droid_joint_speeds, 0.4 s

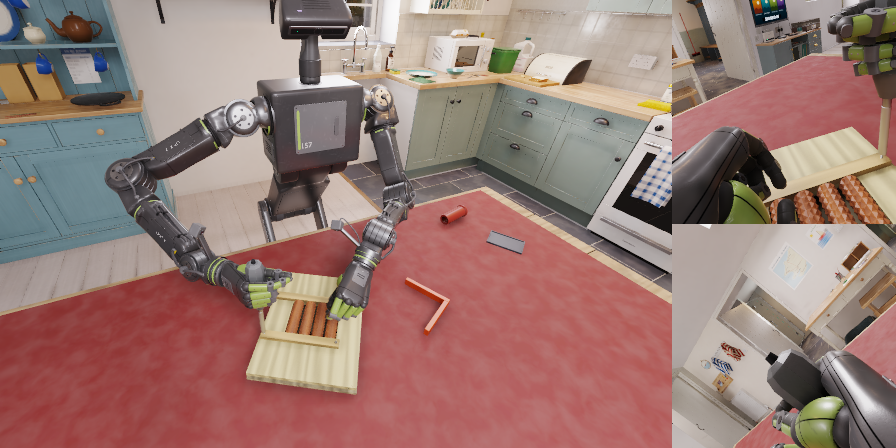R joints 19 71 -48 102 42 30 109, 490 -249 215, 25 97 6, 96 -26 10, 0, tips 15 51 123, 16 60 124, 6 43 78, -10 38 74, -22 36 71. L joints 39 1 -48 78 40 -49 22, 514 -163 78, -8 -51 -86, -84 50 -21, 3, tips 17 -34 107, 18 -60 108, 7 -43 75, -10 -40 66, -21 -39 59. Torso joints 403. Base. Camera 946 -368 681, -72 37 -58, 43 90 3

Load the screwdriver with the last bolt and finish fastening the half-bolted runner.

[0.04, 0.03, -0.01, -0.01, -0.02, 0.00, 0.06, 1.00, 0.000, 0.000, 0.000, 0.000, 0.000, 0.000, 0.000, 0.000, 0.000, 0.000, 0.000, 0.000, 0.000, 0.000, 0.000, 0.00, 0.00, 0.00, 0.00, 0.00, 0.00, 0.00, 0.97, 0.000, 0.000, 0.000, 0.000, 0.000, 0.000, 0.000, 0.000, 0.000, 0.000, 0.000, 0.000, 0.000, 0.000, 0.000, 0.000, 0.000, 0.000, 0.000]
